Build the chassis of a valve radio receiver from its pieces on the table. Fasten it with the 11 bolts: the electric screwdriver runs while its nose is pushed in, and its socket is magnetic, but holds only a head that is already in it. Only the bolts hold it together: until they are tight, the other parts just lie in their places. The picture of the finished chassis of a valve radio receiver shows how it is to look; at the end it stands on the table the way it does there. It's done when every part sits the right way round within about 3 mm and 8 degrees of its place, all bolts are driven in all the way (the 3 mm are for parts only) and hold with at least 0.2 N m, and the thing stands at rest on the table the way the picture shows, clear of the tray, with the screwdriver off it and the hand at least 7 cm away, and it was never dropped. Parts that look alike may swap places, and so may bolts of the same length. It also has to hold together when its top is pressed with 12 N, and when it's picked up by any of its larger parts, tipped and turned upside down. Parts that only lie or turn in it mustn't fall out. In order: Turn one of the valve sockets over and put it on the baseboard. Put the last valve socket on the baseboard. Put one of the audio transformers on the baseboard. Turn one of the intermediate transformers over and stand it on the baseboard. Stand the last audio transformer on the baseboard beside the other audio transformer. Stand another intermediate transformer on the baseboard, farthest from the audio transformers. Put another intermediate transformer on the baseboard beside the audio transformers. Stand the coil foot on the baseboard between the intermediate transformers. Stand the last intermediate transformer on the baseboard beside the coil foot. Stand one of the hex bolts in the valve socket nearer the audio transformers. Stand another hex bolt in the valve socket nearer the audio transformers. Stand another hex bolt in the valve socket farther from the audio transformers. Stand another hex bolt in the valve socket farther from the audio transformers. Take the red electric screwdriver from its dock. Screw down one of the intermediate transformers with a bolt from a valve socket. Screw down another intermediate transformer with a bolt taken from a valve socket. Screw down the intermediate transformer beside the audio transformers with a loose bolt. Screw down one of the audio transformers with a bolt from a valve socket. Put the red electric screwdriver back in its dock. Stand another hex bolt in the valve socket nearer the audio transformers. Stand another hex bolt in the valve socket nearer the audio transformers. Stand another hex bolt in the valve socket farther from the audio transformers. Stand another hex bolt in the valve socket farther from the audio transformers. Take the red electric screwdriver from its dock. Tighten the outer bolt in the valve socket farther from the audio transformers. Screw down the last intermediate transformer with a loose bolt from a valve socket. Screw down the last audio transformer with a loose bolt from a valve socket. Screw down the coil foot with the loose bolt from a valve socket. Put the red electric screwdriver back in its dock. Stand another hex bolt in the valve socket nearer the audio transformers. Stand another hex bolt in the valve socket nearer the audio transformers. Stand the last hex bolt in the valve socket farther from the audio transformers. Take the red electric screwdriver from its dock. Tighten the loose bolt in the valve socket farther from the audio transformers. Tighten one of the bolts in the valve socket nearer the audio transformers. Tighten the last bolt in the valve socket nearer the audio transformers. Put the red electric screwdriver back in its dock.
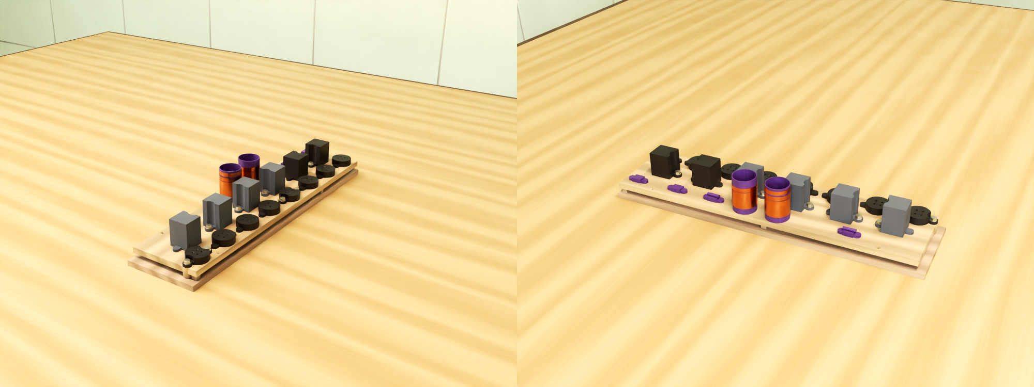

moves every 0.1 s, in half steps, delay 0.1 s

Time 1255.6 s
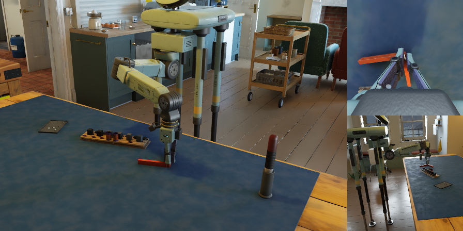C522 R500670551500600500468500405006e446598623

R501502502
R500504500
R500504500
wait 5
R500504500500500500503
hold
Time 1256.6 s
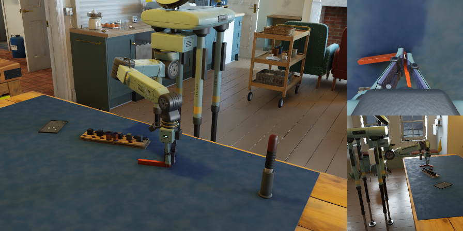C522 R500671551500600500468500405006e446598623

R500500500500500500506
R501490502500498500500
R501478502500490500500
R498480499500468500500
